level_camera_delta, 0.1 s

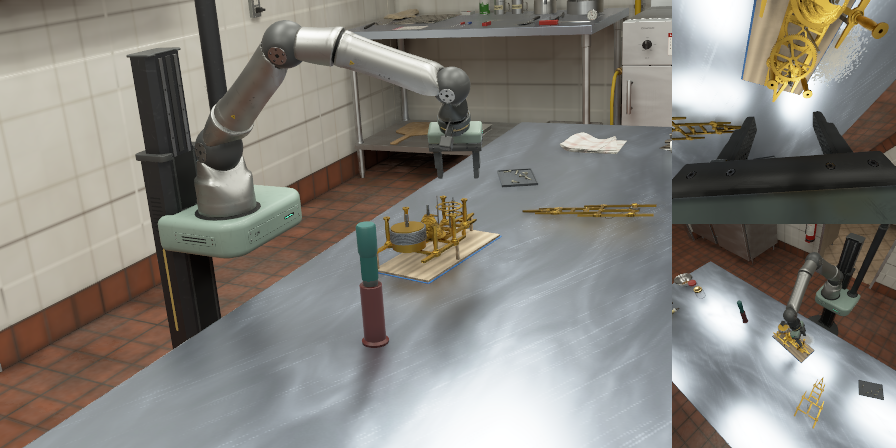R 223 517 1815, 7 92 38, -97 -2 24, 68. Base. Camera 1443, -3 32 95, 100 9 0

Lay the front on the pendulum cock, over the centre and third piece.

R500500500500500500500 B501549500
